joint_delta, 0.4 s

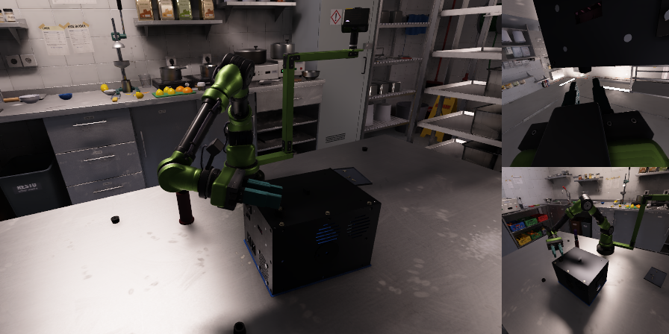R joints 18 38 -31 99 44 128 -4, 453 -119 226, 56 81 -18, -83 56 -6, 28. Camera 886 -369 524, -83 38 -42, 43 90 -3

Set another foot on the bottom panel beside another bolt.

R522514517324362488460513
